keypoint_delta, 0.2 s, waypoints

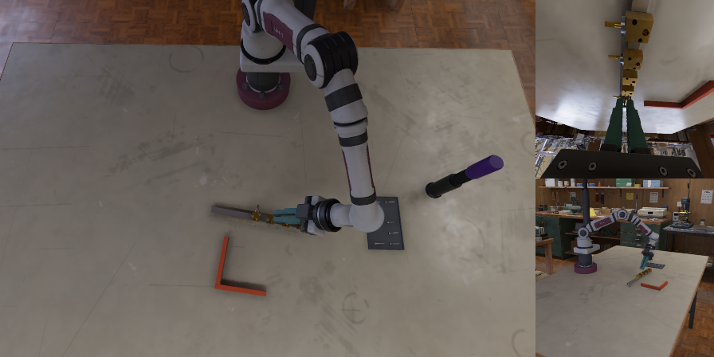R 37 706 123, -64 76 12, -19 0 -98, 6. Camera 781, 1 95 30, 100 -1 0

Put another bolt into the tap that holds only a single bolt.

R500504500499500494501500506
